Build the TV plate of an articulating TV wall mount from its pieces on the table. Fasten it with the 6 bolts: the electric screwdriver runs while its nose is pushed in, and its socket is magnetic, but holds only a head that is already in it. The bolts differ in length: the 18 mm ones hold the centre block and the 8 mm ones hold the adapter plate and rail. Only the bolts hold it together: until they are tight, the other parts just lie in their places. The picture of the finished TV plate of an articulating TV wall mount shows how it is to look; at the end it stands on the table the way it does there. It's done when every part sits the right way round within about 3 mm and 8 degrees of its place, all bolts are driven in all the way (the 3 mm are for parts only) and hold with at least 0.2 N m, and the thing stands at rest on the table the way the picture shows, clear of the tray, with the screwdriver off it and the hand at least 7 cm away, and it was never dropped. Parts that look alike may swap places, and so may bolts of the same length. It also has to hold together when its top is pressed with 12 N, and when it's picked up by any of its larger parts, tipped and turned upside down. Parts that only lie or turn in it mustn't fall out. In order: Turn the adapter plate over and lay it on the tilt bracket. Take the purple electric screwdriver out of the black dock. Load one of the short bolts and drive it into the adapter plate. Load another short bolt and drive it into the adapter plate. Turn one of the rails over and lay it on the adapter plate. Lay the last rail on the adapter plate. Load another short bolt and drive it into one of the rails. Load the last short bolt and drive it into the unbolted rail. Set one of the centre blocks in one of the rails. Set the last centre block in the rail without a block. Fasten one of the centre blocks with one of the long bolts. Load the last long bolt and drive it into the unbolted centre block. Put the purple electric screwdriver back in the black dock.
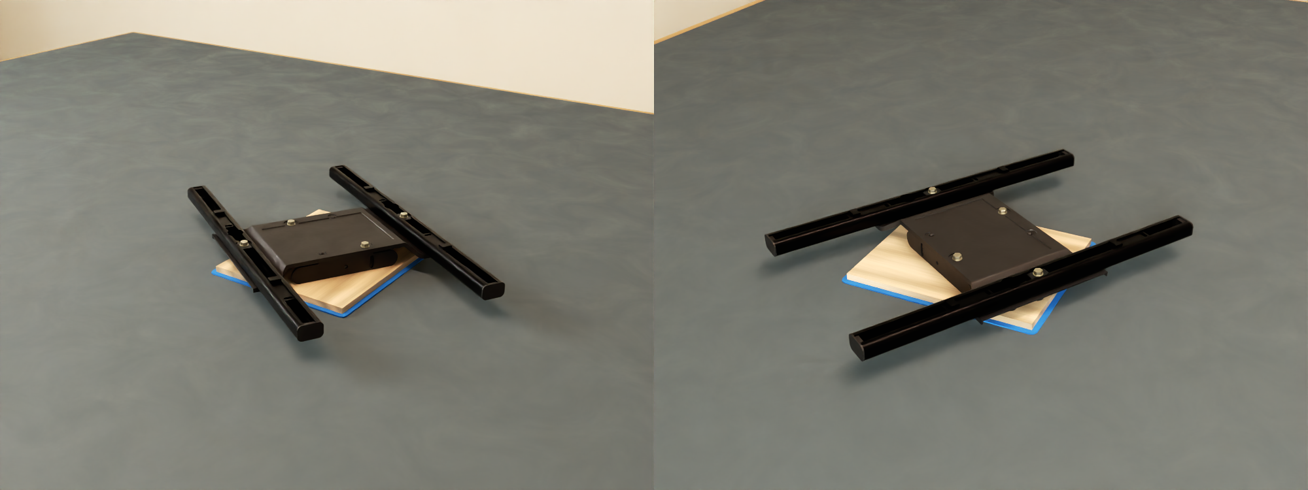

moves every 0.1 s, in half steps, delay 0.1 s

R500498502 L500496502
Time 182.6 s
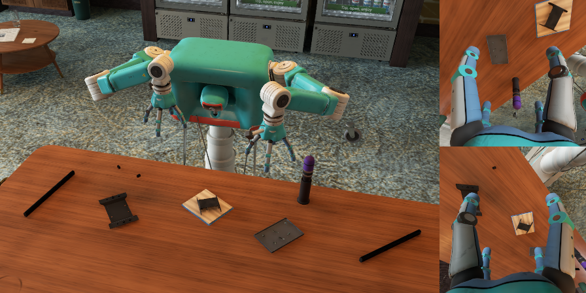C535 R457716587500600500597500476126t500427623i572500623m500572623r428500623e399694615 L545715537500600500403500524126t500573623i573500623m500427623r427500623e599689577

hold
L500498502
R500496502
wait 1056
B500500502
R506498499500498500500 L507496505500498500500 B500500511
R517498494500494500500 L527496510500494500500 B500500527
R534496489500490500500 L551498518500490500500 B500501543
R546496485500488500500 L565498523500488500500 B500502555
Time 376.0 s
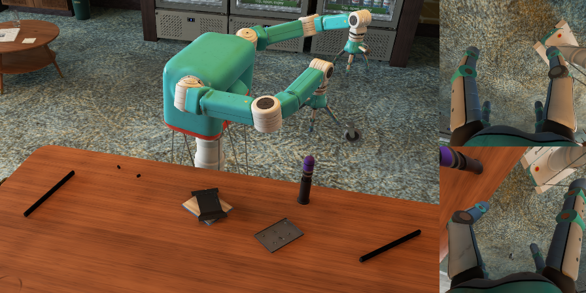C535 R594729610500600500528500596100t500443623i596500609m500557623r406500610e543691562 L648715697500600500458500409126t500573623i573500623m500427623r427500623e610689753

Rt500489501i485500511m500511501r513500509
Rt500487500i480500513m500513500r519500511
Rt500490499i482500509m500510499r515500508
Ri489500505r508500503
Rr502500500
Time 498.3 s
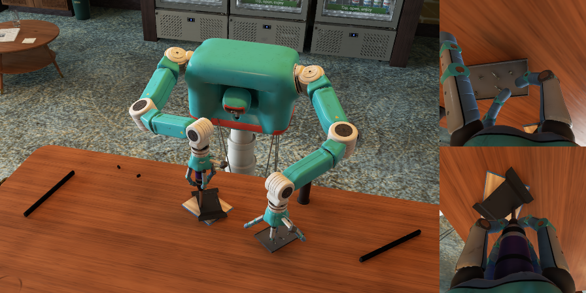C535 R490754551500600500405500469028t500482623i520500622m500522622r480500622e439716601 L551780512500600500469500405015t500514611i596500609m500486611r403500608e607713557

R499498502500494500500i464510472m497459466r539509467
R499494502500486500500i464510472m497459466r539509467e493488498
R501492502500488500500i464510472m497459466r539509467
R501494502i464510472m497459466r539509467e494484500
R501494502i464510472m497459466r539509467
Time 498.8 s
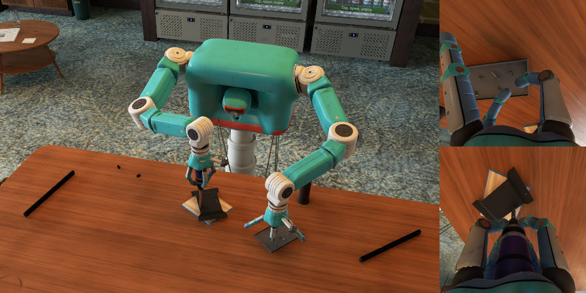C535 R490753551500600500407500463028t500482623i520500622m500522622r480500622e438714600 L551779512500600500470500405015t500514611i596500609m500486611r403500608e607713557

R501492502i464510472m497459466r539509467
R501490502i464510472m497459466r539509467
R501488502i464510472m497459466r539509467
R501486502i464510472m497459466r539509467
R501486502i464510472m497459466r539509467
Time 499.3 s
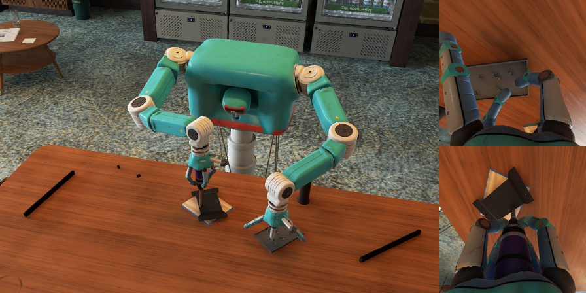C535 R490753551500600500407500463028t500482623i520500622m500522622r480500622e437713600 L551779512500600500470500405015t500514611i596500609m500486611r403500608e607713557

Ri464510472m497459466r539509467
Ri464510472m497459466r539509467
Ri464510472m497459466r539509467
Ri464510472m497459466r539509467
Ri464510472m497459466r539509467
Ri464510472m497459466r539509467
Ri464510472m497459466r539509467
Ri464510472m497459466r539509467
Ri464510472m497459466r539509467
Ri464510472m497459466r539509467
Ri464510472m497459466r539509467
Ri464510472m497459466r539509467
Ri464510472m497459466r539509467
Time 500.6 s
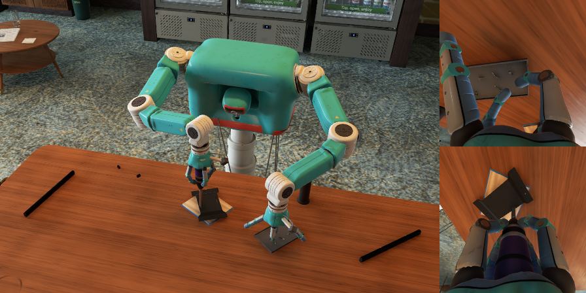C535 R490752551500600500407500463028t500482623i520500622m500522622r480500622e437712600 L551779512500600500470500405015t500514611i596500609m500486611r403500608e607713557

Ri464510472m497459466r539509467
Ri464510472m497459466r539509467
Ri464510472m497459466r539509467
Ri464510472m497459466r539509467
Ri464510472m497459466r539509467
Ri464510472m497459466r539509467
Ri464510472m497459466r539509467
Ri464510472m497459466r539509467
Ri464510472m497459466r539509467
Ri464510472m497459466r539509467
Ri464510472m497459466r539509467
Ri464510472m497459466r539509467
Ri464510472m497459466r539509467
Ri464510472m497459466r539509467
Ri464510472m497459466r539509467
Ri464510472m497459466r539509467
Ri464510472m497459466r539509467
Ri464510472m497459466r539509467
Ri464510472m497459466r539509467
Ri464510472m497459466r539509467
Ri464510472m497459466r539509467
Ri464510472m497459466r539509467
Ri464510472m497459466r539509467
Ri464510472m497459466r539509467
Ri464510472m497459466r539509467
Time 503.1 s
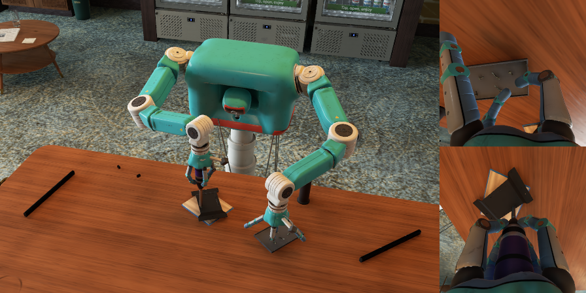C535 R490752551500600500407500463028t500482623i520500622m500522622r480500622e437712600 L551779512500600500470500405015t500514611i596500609m500486611r403500608e607713557

Ri464510472m497459466r539509467
Ri464510472m497459466r539509467
Ri464510472m497459466r539509467
Ri464510472m497459466r539509467
Ri464510472m497459466r539509467
Ri464510472m497459466r539509467
Ri464510472m497459466r539509467
Ri464510472m497459466r539509467
Ri464510472m497459466r539509467
Ri464510472m497459466r539509467
Ri464510472m497459466r539509467
Ri464510472m497459466r539509467
Ri464510472m497459466r539509467
Ri464510472m497459466r539509467
Ri464510472m497459466r539509467
Rt499523485i464510472m497459466r539509467
Rt499523485i464510472m497459466r539509467
Ri464510472m497459466r539509467
Rt499523486i464510473m497459467r539509468
Rt499523486i464509473m497459467r539509468
Rt499523486i464509473m497459467r539509468
Ri464509472m497459466r539509467
Ri464509472m497459466r539509467
Ri464509472m497459466r539509467
Rt499523486i464509473m497459467r539509468
Rt499523486i464509473m497459467r539509468
Ri464509472m497459466r539509467
Ri464509472m497459466r539509467
Ri464509472m497459466r539509467
Rt499523486i464509473m497459467r539509468
Rt499523486i464509473m497459467r539509468
Ri464509472m497459466r539509467
Ri464509472m497459466r539509467
Ri464509472m497459466r539509467
Rt499523486i464509473m497459467r539509468
Rt499523486i464509473m497459467r539509468 Lt500499500m500501500
Rt499523486i464509472m497459466r539509467 L502508501t500498499m500503498
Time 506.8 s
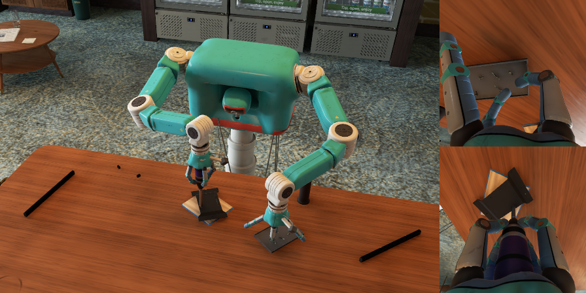C535 R490752551500600500407500463028t500482623i520500622m500522622r480500622e437712600 L551779512500600500470500405015t500514611i596500609m500486611r403500608e607713557

Rt499523486i464509472m497459466r539509467 L503528503t500496497i498500502m500507496r502500502
Rt499523486i464509472m497459466r539509467 L503540503t500499500i500500499m500501500r501500500
Rt499523486i464509473m497459467r539509468 L502538501
Rt499523486i464509473m497459467r539509468 L501526502m500497502r499500499
Rt499523486i464509472m497459466r539509467 L501510502i503500497r497500497
